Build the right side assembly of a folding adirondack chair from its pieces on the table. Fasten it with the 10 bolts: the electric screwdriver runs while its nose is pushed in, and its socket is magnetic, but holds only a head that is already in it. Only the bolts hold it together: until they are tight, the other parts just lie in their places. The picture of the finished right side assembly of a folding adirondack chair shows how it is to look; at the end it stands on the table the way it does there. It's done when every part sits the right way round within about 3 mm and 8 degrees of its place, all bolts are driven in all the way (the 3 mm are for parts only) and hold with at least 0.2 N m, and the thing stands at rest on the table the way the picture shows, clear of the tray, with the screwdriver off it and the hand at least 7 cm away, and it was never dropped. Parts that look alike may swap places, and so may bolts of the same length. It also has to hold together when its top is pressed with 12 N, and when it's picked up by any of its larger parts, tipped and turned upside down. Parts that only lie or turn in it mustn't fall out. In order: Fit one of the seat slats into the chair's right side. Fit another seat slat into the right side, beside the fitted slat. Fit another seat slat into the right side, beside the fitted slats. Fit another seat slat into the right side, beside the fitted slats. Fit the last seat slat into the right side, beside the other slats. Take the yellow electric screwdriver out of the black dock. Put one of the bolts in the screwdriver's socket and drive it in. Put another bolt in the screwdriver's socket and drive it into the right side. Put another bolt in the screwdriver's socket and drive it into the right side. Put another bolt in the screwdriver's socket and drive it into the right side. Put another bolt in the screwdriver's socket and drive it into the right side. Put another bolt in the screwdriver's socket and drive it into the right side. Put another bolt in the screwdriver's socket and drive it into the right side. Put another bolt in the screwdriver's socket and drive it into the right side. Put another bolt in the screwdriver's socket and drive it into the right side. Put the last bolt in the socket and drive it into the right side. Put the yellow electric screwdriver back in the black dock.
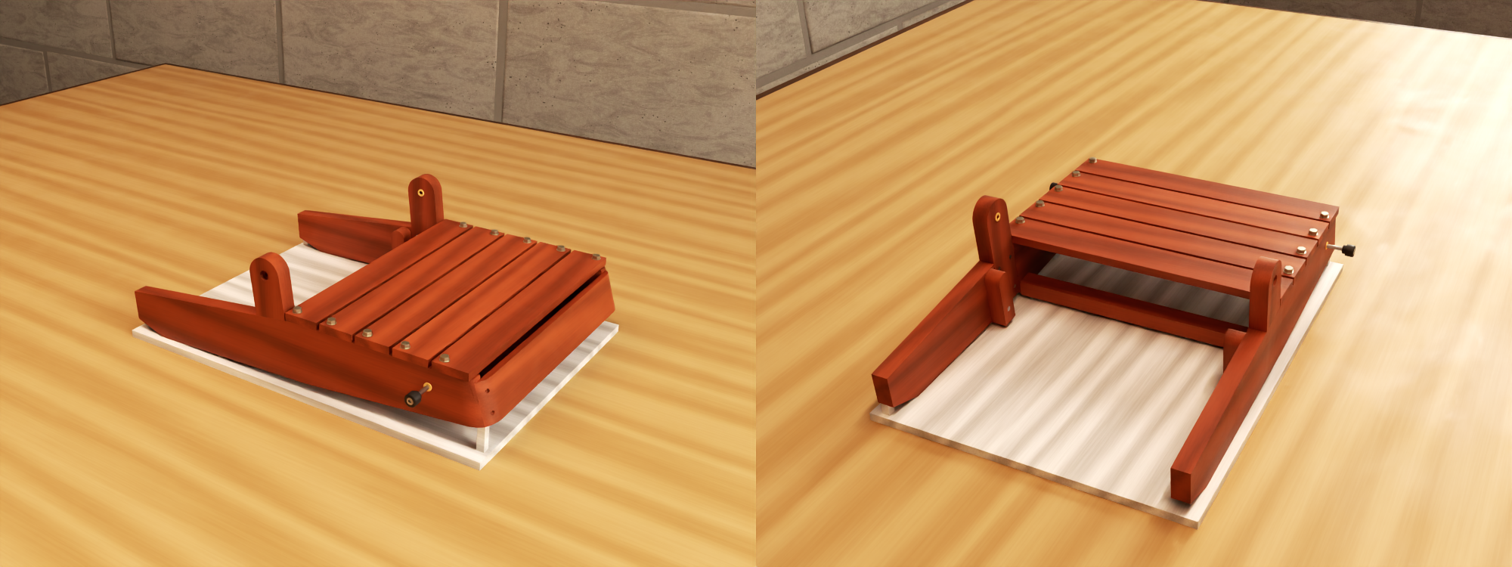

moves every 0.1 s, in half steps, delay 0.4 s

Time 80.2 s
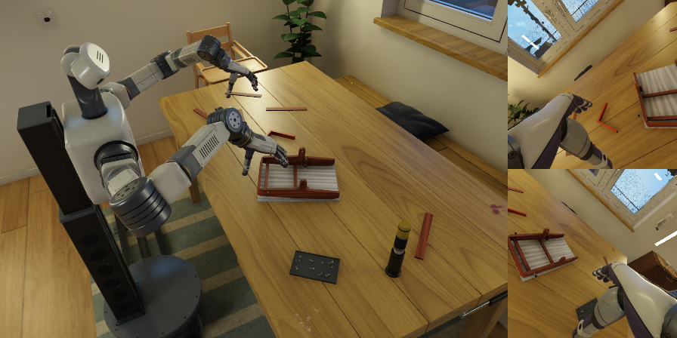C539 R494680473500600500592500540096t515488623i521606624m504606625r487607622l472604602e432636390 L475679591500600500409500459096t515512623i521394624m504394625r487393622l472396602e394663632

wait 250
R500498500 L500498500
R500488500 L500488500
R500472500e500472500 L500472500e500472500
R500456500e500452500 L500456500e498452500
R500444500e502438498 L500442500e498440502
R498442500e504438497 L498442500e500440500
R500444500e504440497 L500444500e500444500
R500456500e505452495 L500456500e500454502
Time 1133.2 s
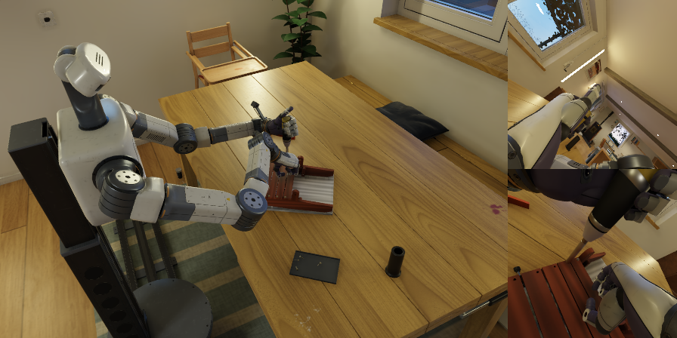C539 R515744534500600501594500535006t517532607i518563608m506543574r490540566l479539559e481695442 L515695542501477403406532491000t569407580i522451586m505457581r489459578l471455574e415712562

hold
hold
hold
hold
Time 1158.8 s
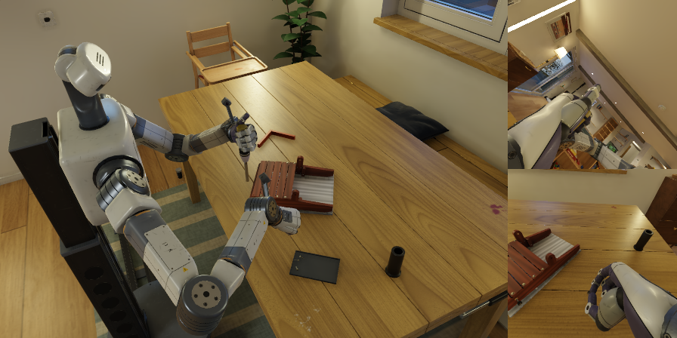C539 R505729462476585548597520514000t518541606i520553607m506545562r490543556l478542551e460679358 L473657475461476411410531531000t569407580i522451586m505457581r489459578l471456574e408720558

R453464536517464507500
R457468534517468505500
R464472528515472504500
R475482518511480504500
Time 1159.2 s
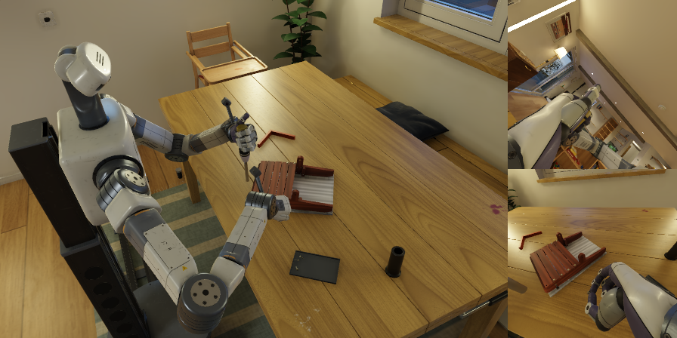C539 R494721470460577550589520540000t518541606i520553607m506545562r490543556l478542551e460677358 L473657475461476411410531531000t569407580i522451586m505457581r489459578l471456574e408720558

R484486513507488503500
R491494506502494502500
R496498503
hold
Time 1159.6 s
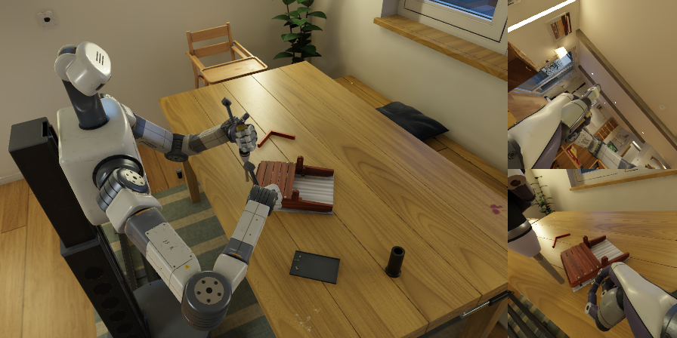C539 R486715476447570548578518560000t518541606i520553607m506545562r490543556l478542551e462678360 L473657475461476411410531531000t569407580i522451586m505457581r489459578l471456574e408720558

hold
hold
hold
hold
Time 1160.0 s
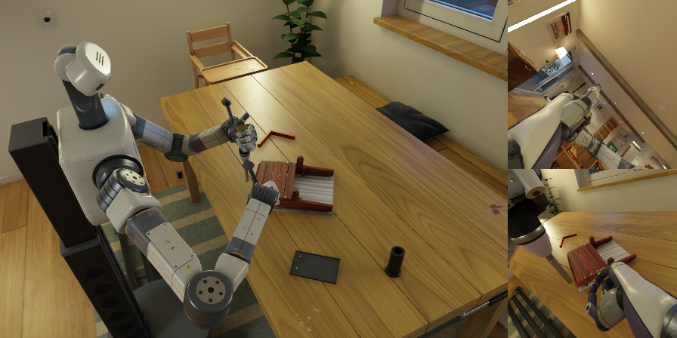C539 R484714477445569547575517563000t518541606i520553607m506545562r490543556l478542551e463679361 L473657475461476411410531531000t569407580i522451586m505457581r489459578l471456574e408720558

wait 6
Rt503513492
hold
hold
R498500500501498504500
R498500502501496508500
R501500504503494516500
R501500506504492522500
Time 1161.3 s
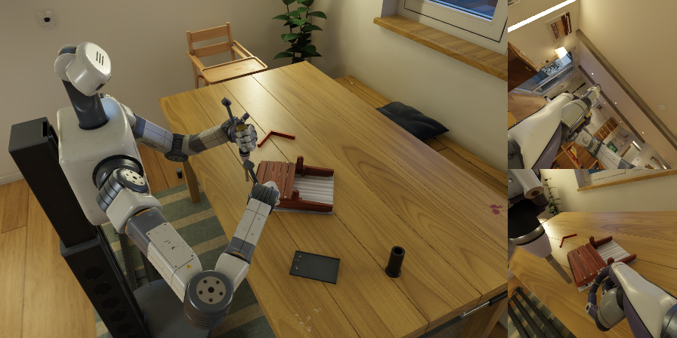C539 R484714477445569547575517563000t519541606i520553607m506545562r490543556l478542551e463679361 L473657475461476411410531531000t569407580i522451586m505457581r489459578l471456574e408720558

R501504508503490530500
R499506508504488534500
R500504510504488538500
R500504510504488538500
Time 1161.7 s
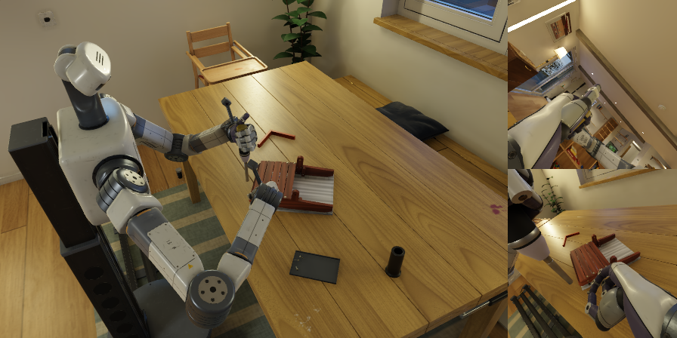C539 R484713478438564546572522566000t519541606i520553607m506545562r490543556l478542551e464680362 L473657475461476411410531531000t569407580i522451586m505457581r489459578l471456574e408720558

R500504510504486538500
R500504510506486537500
R500504512506486537500
R498506512504486538500
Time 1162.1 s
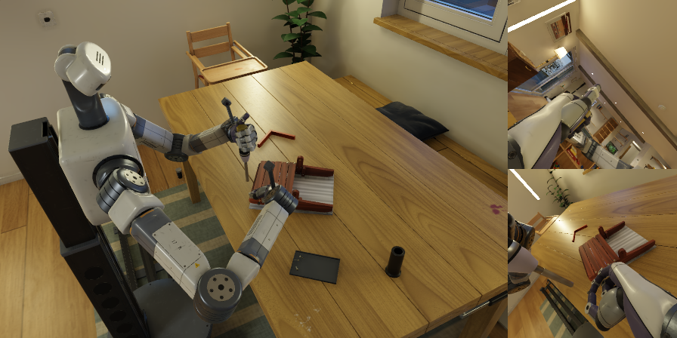C539 R483714479422546542560536572000t519541606i520553607m506545562r490543556l478542551e466685367 L473657475461476411410531531000t569407580i522451586m505457581r489459578l471456574e408720558

R498506512504486538500
R498506511504488538500
R496506511506488537500
R496508511506486537500
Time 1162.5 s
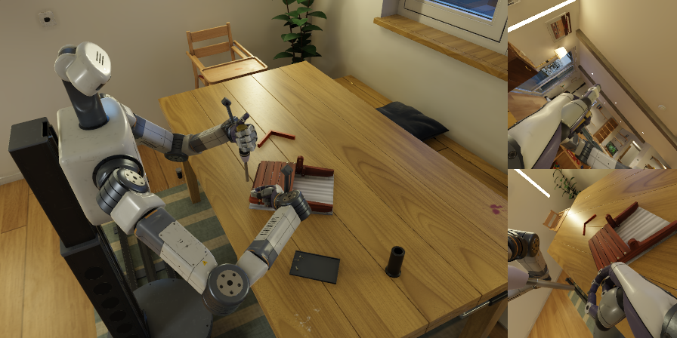C539 R483714481409522536542546578000t519541606i520553607m506545562r490543556l478542551e469691375 L473657475461476411410531531000t569407580i522451586m505457581r489459578l471456574e408720558

R496506513504486536500
R496506513504486536500e509522543
R492502512504488534500
R487498508505490530500
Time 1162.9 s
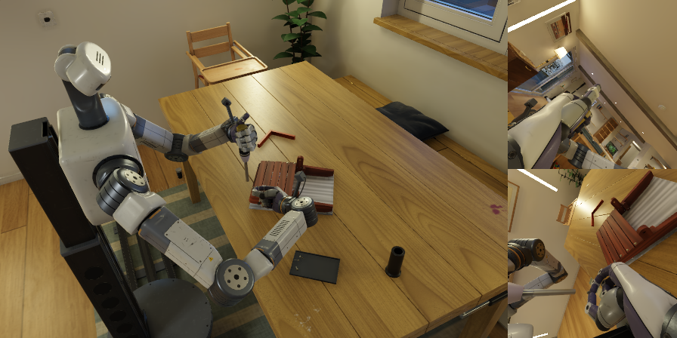C539 R482714483404496528522552583000t519541606i520553607m506545562r490543556l478542551e471698384 L473657475461476411410531531000t569407580i522451586m505457581r489459578l471456574e408720558

R481490507504492522500
R479488508502494514500
R485490505
R492496501
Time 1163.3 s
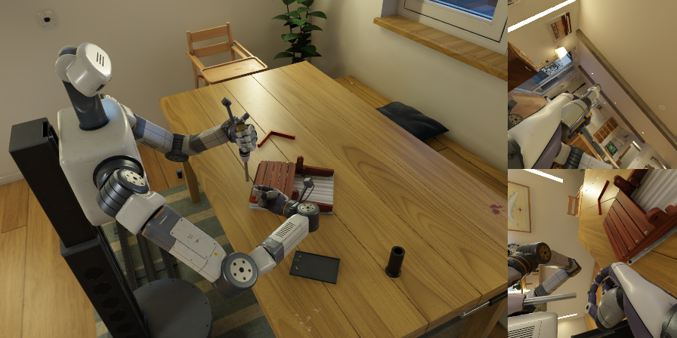C539 R481714485406472518501552585000t519541606i520553607m506545562r490543556l478542551e473703392 L473657476461476411410531531000t569407580i522451586m505457581r489459578l471456574e408720559

R498498500
R498498500
hold
hold
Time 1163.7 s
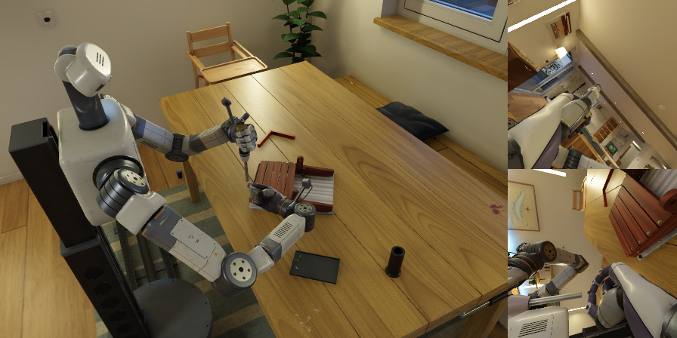C539 R478711486408464515494551586000t519541606i520553607m506545562r490543556l478542551e472705395 L473657475461476411410531531000t569407580i522451586m505457581r489459578l471456574e408720559

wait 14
Rt503513492
hold
hold
hold
hold
hold
hold
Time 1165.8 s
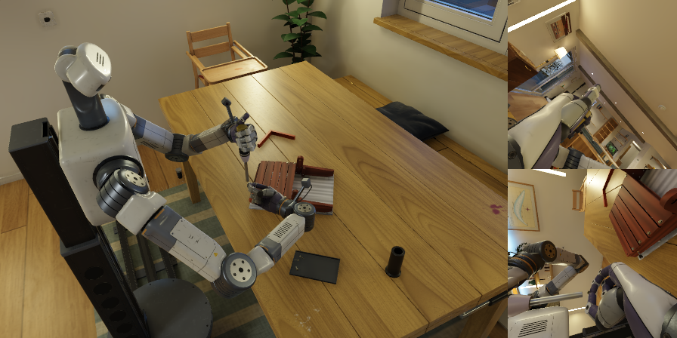C539 R478711486408464515494551586000t519541606i520553607m506545562r490543556l478542551e472705394 L473657475461476411410531531000t569407580i522451586m505457581r489459578l471456574e408720559

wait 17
R498498500
R498494498502502500500
R498490498
R500490500
R500492500
R500494500
R498494500
R498494500
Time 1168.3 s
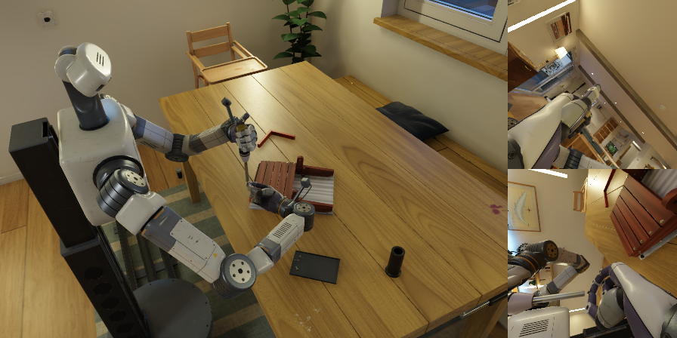C539 R477710486408464515495550586000t519541606i520553607m506545562r490543556l478542551e471705393 L473657475461476411410531531000t569407580i522451586m505457581r489459578l471456574e408720559

hold
R500498498
hold
R500498500
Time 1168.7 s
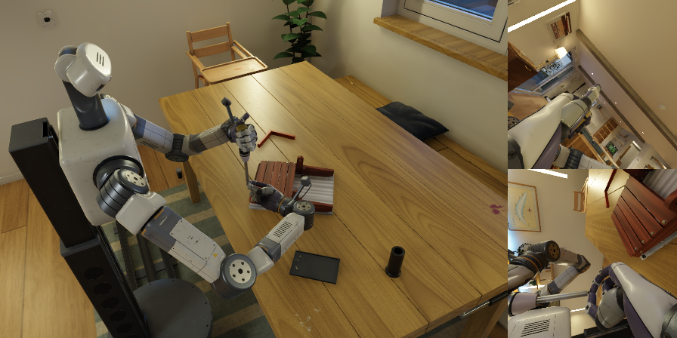C539 R477709486408464515495550586000t519541606i520553607m506545562r490543556l478542551e472704393 L473657475461476411410531531000t569407580i522451586m505457581r489459578l471456574e408720559

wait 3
R500500500508500499500
R500500500519500495500t504513492
R498500500527500491500
R498500502531500489500
R500500502533500488500
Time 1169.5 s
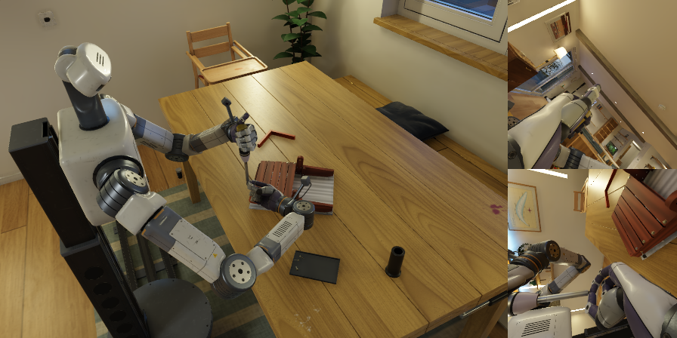C539 R477708486408464515495550586000t519541606i520553607m506545562r490543556l478542551e472704393 L473657475461476411410532531000t569407580i522451586m505457581r489459578l471456574e408720559

R500498502533500490500
R500498500531500491500t502512492
R500498500531500491500
R500498500525500492500
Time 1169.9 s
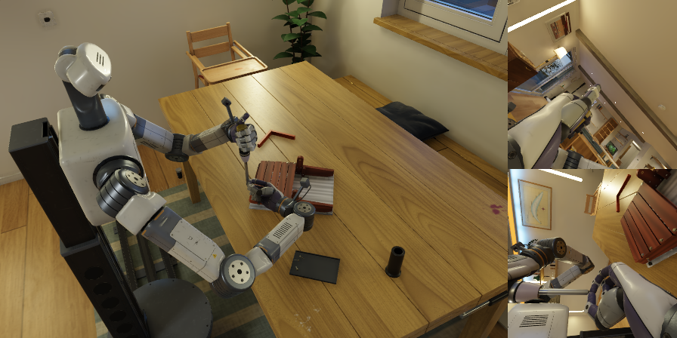C539 R477709486406467510497536593000t520541606i520553607m506545562r490543556l478542551e470707396 L473657475460476411410532531000t569407580i522451586m505457581r489459578l471456574e408720558

R498498500515500495500
hold
hold
R500498500t501510494i501490493
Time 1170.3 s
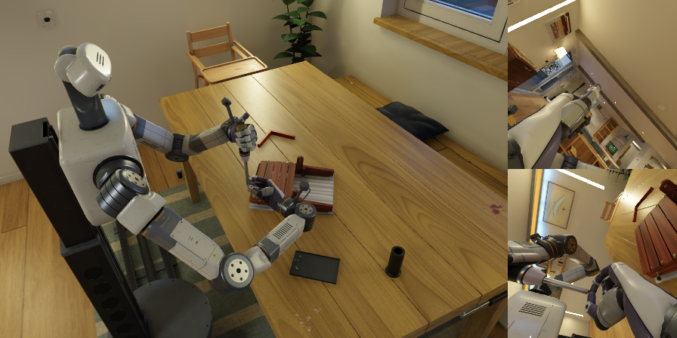C539 R477709486404472503499515599000t520542606i520553607m506545562r490543556l478542551e469711400 L473657475460476411411532531000t569407580i522451586m505457581r489459578l471455574e408720558

Rt501507496i500493495m500500501r500500501l500500501
Rt500504498i500496497m500499503r500499502l500499502
R498498498500512500500t500503498m500499504r500499503l501499503
R498498498500526500500r500499503e469514459
R497498494498538500500i501496498m500500503r500499502
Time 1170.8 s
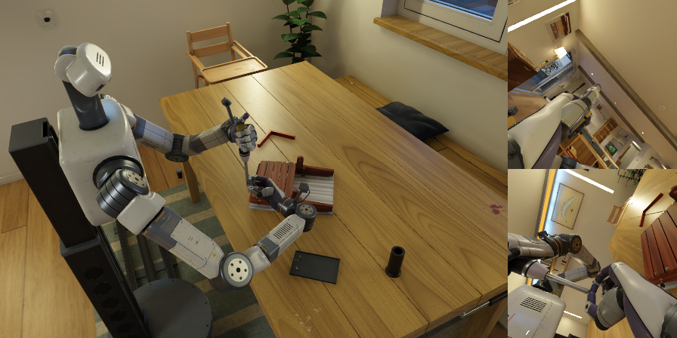C539 R477709486404473501499508600000t520542606i520553607m506545562r490543556l478542551e469712402 L473657475460476411410532531000t569407580i522451586m505457581r489459578l471455574e408720558

R497498494498540498500l500500501
R497498496498530498500
R500500498500516500500r500500501
R500500500t500503498
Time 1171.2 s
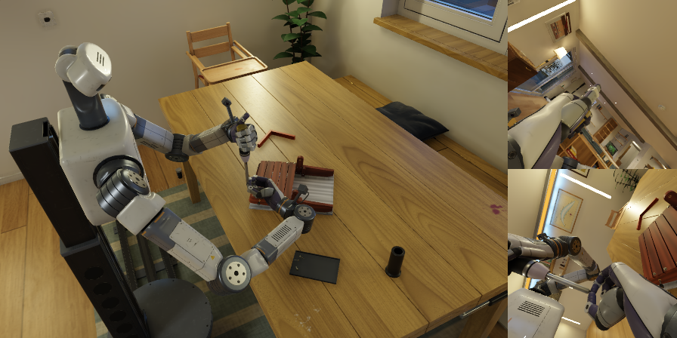C539 R477709486404473509507509599000t520542606i519554607m506544566r490542559l479541553e466713398 L473657476461476411410532531000t569407580i522451586m505457581r489459578l471456574e408720558

hold
Rt500504497i501495497
hold
hold
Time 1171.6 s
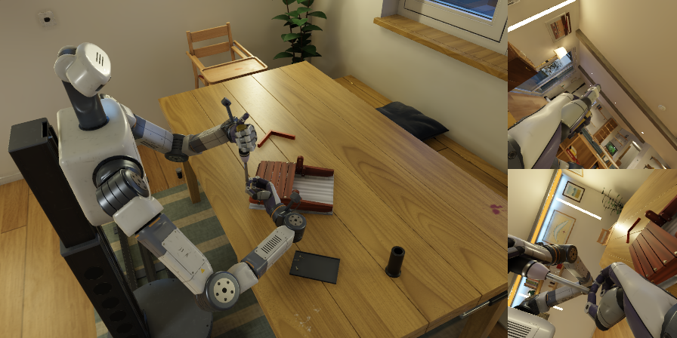C539 R477709486408474528526509596000t520541606i519554607m506544568r490541560l478541554e460714389 L473657475461476411410532531000t569407580i522451586m505457581r489459578l471456574e408720558

R501498504509500494500t500504498
R503498506518500487500
R503498508522500484500
R503498506518500487500
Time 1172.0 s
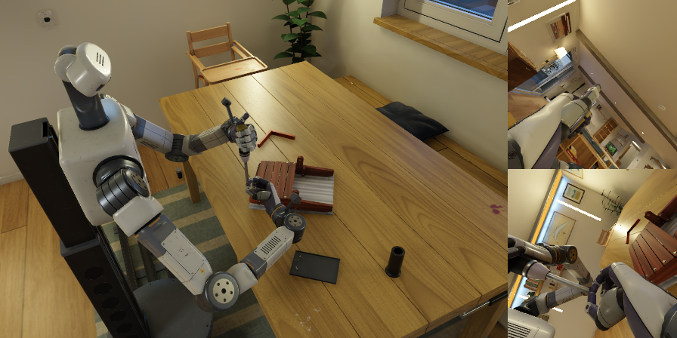C539 R477709486408473528527509596000t520542606i519554607m506544568r490541561l478541554e460715389 L473657475461476411410532531000t569407580i522451586m505457581r489459578l471456574e408720558

R502498502511500494500t500505497i500494497r500500499 L500500500
hold
R500500498m500500499
R498502500t501502498i501497498
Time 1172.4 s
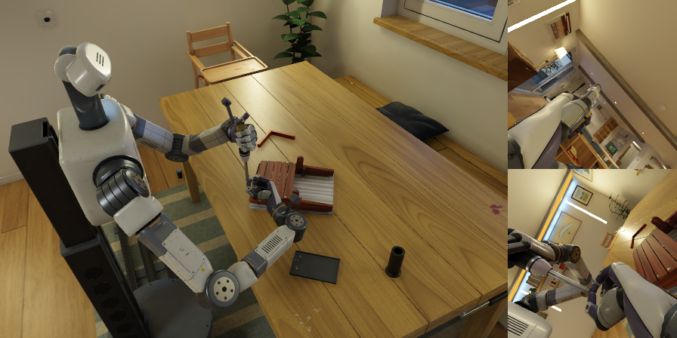C539 R478709487406477526527499596000t519541606i520554607m506544568r490541561l478541554e460716392 L473657475461476411410532531000t569407580i522451586m505457581r489459578l471456574e408720558

R498502500500500498500m500500501r500500501l500499501
hold
Ri500498499m500500502r500500502
hold
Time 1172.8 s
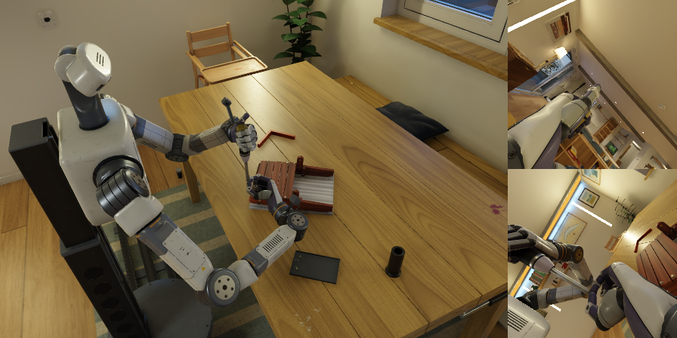C539 R478709487406478525527493596000t518541606i519553607m506544568r490541560l478541554e460717394 L473657475460476411411532531000t569407580i522451586m505457581r489459578l471456574e408720558

Rl501500501
Rm500500501
hold
hold
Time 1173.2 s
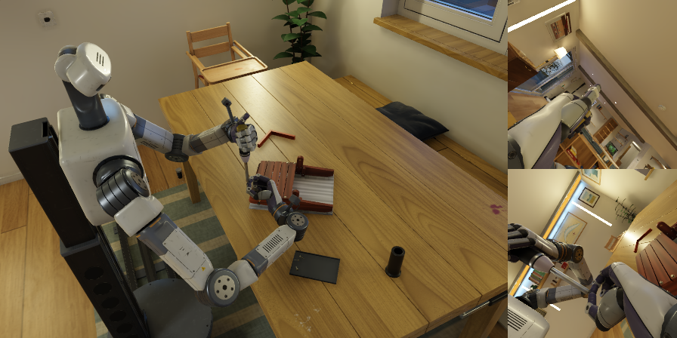C539 R478709487405479525527493596000t519541605i519553607m506544569r490541561l478540555e460717394 L473657475461476411410532531000t569407580i522451586m505457581r489459578l471456574e408720558

hold
hold
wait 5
Rt500503499
Rt500501500i500499500
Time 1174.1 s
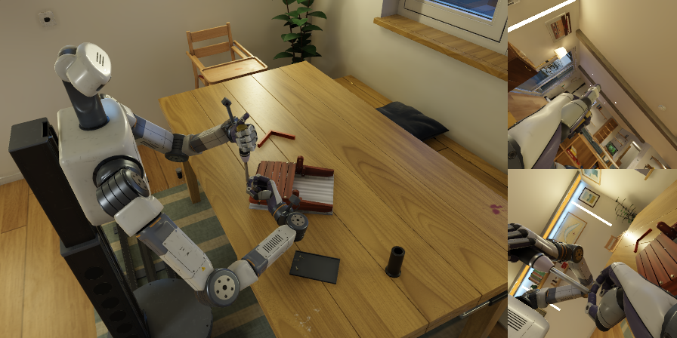C539 R478709487405479525527493596000t519541605i519553607m507544570r490541562l479540556e460717394 L473657475461476411410532531000t569407580i522451586m505457581r489459578l471456574e408720558

Rt500499500i500501500
Rt500497500i500503500
R500500500t500495500i499505500
Rt500492501i499507500m500500502r500499501l500500501
Rt499493501i499506500r500500502l500500502
Ri499504501m500500502r500500502
Rt499498500m500500502r500500502l500500502
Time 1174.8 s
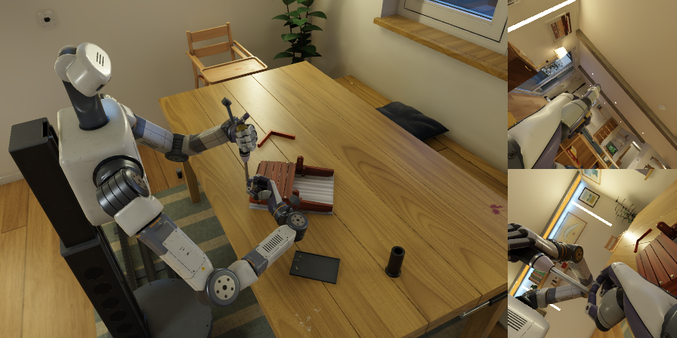C539 R478709487405479525527493596000t519540606i519554607m506544570r490541562l479540556e460717394 L473657475461476411410531531000t569407580i522451586m505457581r489459578l471456574e408720558

hold
Rm500500502r500499501
R502502500r500499501
R508502497
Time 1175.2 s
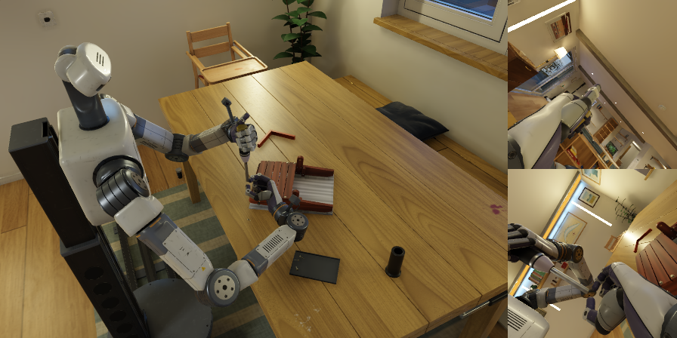C539 R478709487405479525527493596006t518532607i518562607m507544572r490541564l479540558e460717394 L473657475461476411410531531000t569407580i522451586m505457581r489459578l471456574e408720558

R515506495
R525508494l500499501
R532512497498502498500
R535514500493504493500
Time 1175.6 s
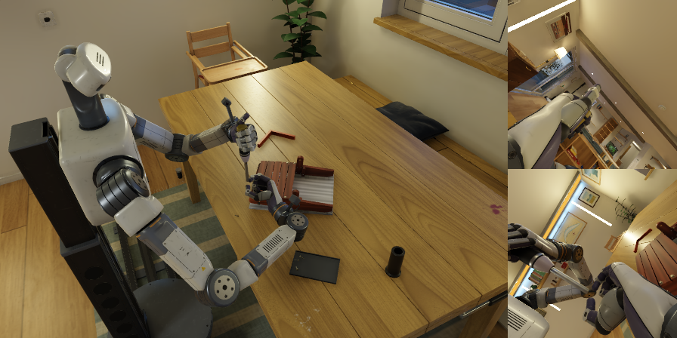C539 R478709487405479525527493596006t518532606i518562608m507544574r490540565l479540559e460717394 L473657475461476411410531531000t569407580i522451586m505457581r489459578l471456574e408720558

R530518509488506488500 L503502506
R525516518483510483500 L505506515502498500500
R520516525478512477500 L514512536502496500500
R517512530475514474500 L524516557500494498500
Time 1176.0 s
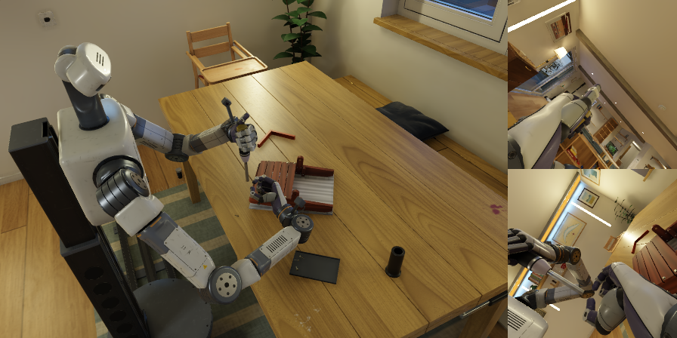C539 R482711486406479526527493596006t518532606i518562608m507544574r490540566l479539560e462717396 L473657475461476411410531531000t569407580i522451586m505457581r489459578l471456574e408720558

R514512534473516472500 L535524577500492498500
R514514534473516472500 L542530590502490500500
R514516534473516470500 L545536598502490500500e488494522
R514514534473516472500 L545536598500490498500
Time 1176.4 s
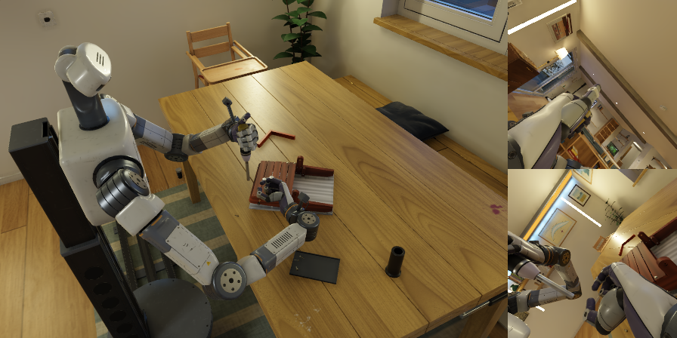C539 R488715490406493533533501594006t518532606i518562608m507544574r490540566l479539560e465714397 L474658478462476411410531530000t569407580i522451586m505457581r489459578l471456574e407720559

R512514534473516472500 L547534596500490498500
R512512536473516472500 L544532594502490498500
R514512536473516472500 L545532596502490500500
R516512536473516470500e529464503 L543536600502488500500e510482521
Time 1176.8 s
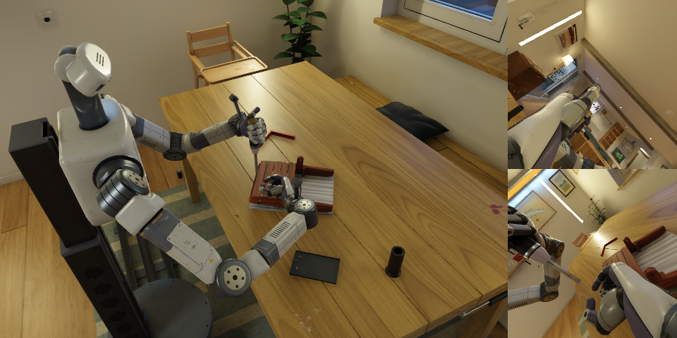C539 R491719497411517541543510590006t518532606i518562608m507544574r490540566l479539560e468709395 L482664495467476409408531524000t569407580i522451586m505457581r489459578l471456574e404720562

R514514536473516470500 L543534600500488500500
R512514536473516472500 L543532600500490498500
R511514539473516472500 L542530590502490498500
R511516539473516472500 L536532579502492500500
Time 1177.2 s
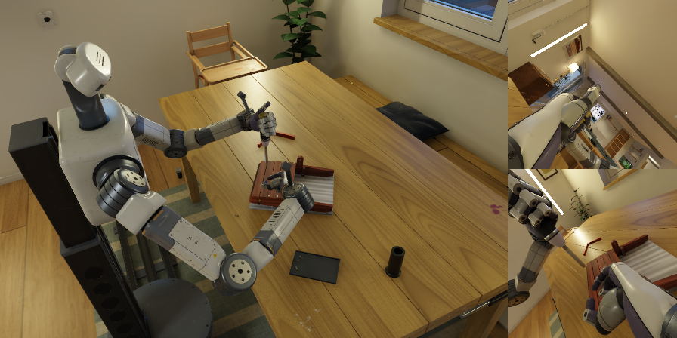C539 R494722504421542545555517582006t518532606i518562608m507544574r490540566l479539560e473704395 L491671515474476406407532518000t569407580i522451586m505457581r489459578l471456574e404718565

R509514539473516472500 L526534558502494500500
R508516537473516472500 L517536542500496500500
R510514537473514472500 L510534521
R510518537473514470500 L503530508502498500500
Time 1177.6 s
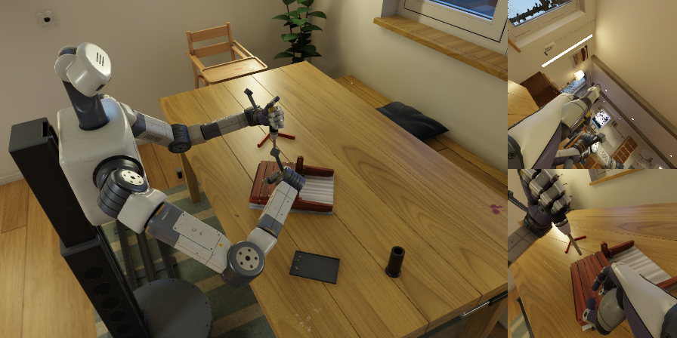C539 R497726511436564542567520572006t518532606i518562608m507544574r490540566l479539560e478697398 L501678535481476405406533510000t569407580i522451586m505457581r489459578l471456574e408714568

R511516539473516470500 L500520500
R511516539473516472500 L500512500
R511514541473516472500
R511516541473516472500 L500502500
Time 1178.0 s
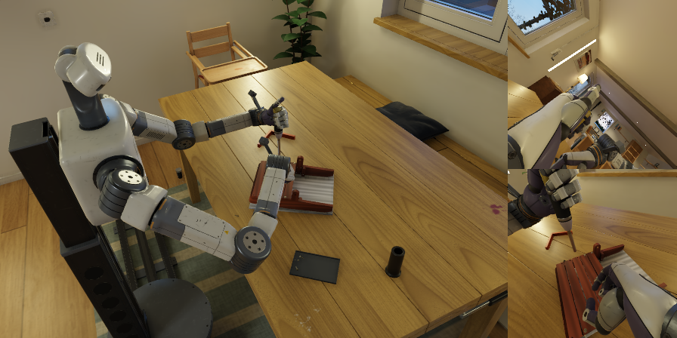C539 R500730519454581535577518561006t518532606i518562608m507544574r490540566l479539560e483693406 L505685544484475404406532507000t569407580i522451586m505457581r489459578l471456574e412711568

R509518541473516472500
R511520539473514472500 L500500500
R510524533478512475500e494488574
R507524527482510479500
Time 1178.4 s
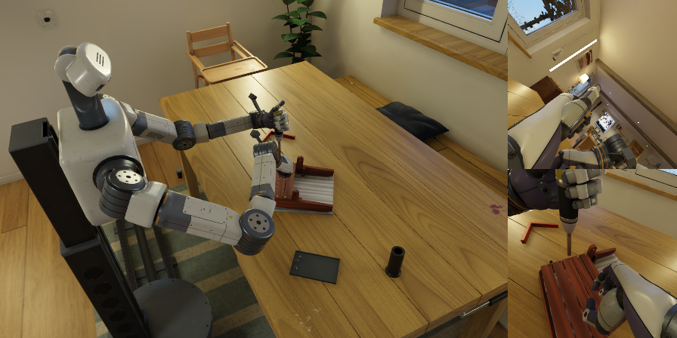C539 R503734526474594522586513549006t518532606i518562608m507544574r490540566l479539560e485692420 L505689544485476404406532507000t569407580i522451586m505457581r489459578l471456574e413711567

R505526517487508486500
R502526510492504491500
R501520504
R498512500
